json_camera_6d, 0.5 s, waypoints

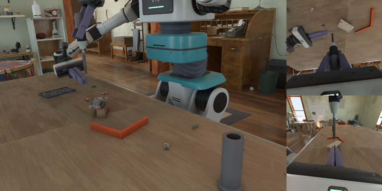R -242 -60 963, 58 45 -68, -82 34 -47, 2. L -238 -220 871, -36 93 -1, 59 22 -78, 34. Base. Camera 323, -5 -95 -30
{"right": {"position": [-0.242, -0.060, 0.963], "rotation": [-0.021, -0.826, -0.563, -0.816, 0.340, -0.467], "gripper": 0.002}, "left": {"position": [-0.238, -0.220, 0.871], "rotation": [0.721, 0.285, 0.632, 0.592, 0.221, -0.775], "gripper": 0.034}, "base": [0.000, 0.000, 0.000]}

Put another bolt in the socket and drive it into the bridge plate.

{"right": {"position": [-0.225, -0.057, 0.940], "rotation": [0.049, -0.904, -0.425, -0.805, 0.216, -0.552], "gripper": 0.000}, "left": {"position": [-0.238, -0.220, 0.871], "rotation": [0.721, 0.286, 0.631, 0.591, 0.222, -0.775], "gripper": 0.001}, "base": [0.000, 0.000, 0.000]}
